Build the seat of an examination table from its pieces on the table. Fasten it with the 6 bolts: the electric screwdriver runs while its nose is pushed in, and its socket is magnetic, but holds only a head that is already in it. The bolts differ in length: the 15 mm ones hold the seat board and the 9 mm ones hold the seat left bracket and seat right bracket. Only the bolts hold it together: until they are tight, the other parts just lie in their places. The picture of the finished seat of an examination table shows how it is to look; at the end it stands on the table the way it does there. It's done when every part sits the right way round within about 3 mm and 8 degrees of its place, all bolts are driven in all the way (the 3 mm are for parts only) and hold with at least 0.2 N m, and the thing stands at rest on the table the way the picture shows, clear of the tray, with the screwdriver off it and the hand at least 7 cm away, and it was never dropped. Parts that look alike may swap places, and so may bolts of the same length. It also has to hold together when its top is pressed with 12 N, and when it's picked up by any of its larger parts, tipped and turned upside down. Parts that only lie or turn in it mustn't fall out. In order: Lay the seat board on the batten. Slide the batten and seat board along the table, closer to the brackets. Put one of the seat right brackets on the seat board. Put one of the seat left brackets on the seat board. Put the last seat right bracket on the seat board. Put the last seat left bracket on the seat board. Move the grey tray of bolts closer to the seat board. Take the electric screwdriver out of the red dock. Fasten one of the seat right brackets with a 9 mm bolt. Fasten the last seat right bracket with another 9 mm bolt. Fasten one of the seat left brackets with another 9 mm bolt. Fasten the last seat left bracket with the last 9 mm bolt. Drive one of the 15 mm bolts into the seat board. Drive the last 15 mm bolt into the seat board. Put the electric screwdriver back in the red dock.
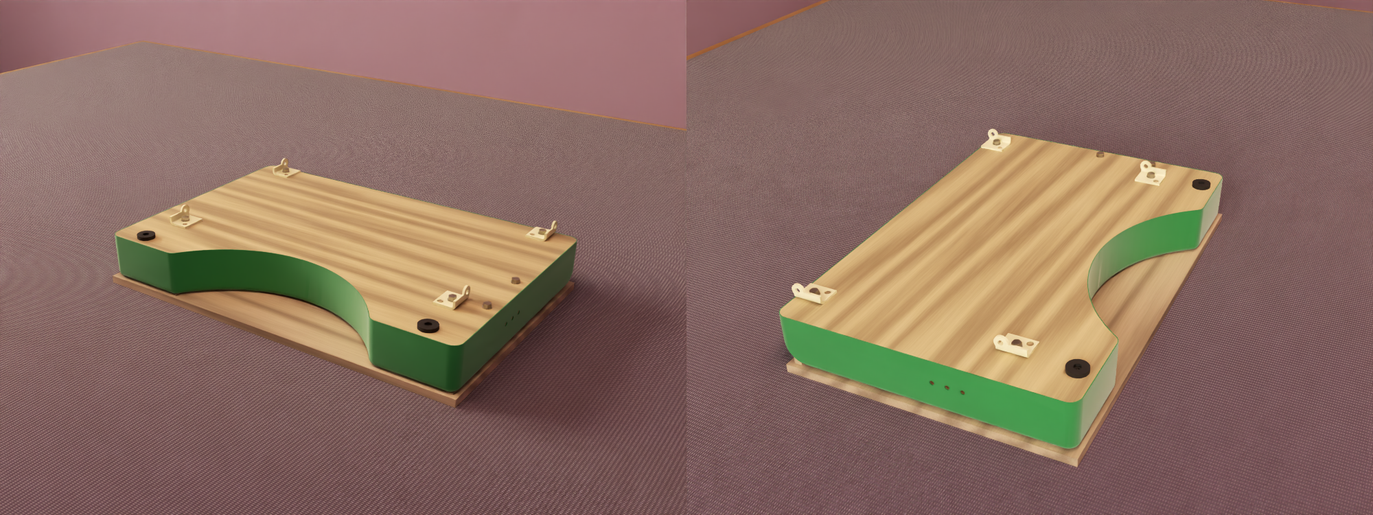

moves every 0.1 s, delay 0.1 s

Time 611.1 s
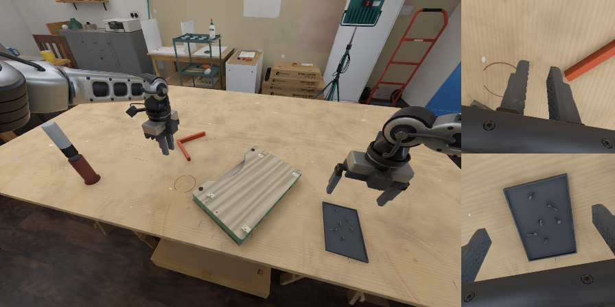C542 R580599320500600500596500471110e622526264 L444599364497600497537504593021e417522303 E504542

L460471494499528499506
L460471494499530499500
L461471493500530498506
L461472492500530499500
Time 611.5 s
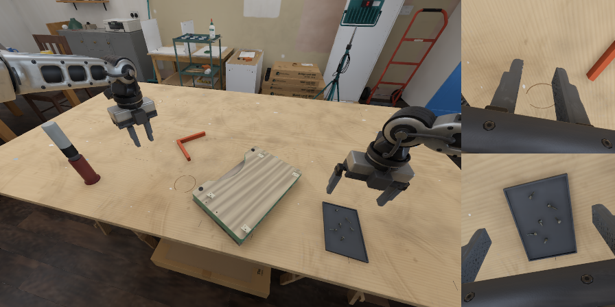C542 R580599320500600500596500471110e622526264 L427587361497600498571504570033e405518296 E504542

L461472493500530499506
L461472494500530499500
L460472494500530499506
L460472495500530500500
